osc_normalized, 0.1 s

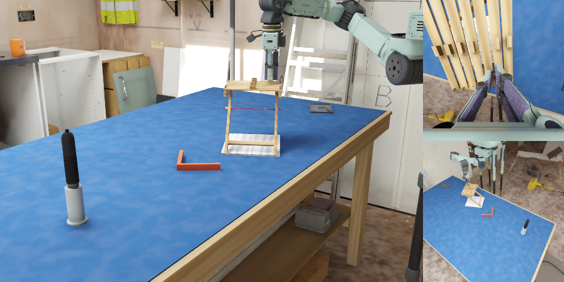R 644 138 233, 0 0 -100, 35 -94 0, 6. Base. Camera -122 1554 529, 56 -77 -32, -81 -58 -1

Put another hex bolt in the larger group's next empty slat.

[-0.001, -0.001, -0.010, 0.004, 0.002, -0.004, 0.91, 0.000, 0.000, 0.000]
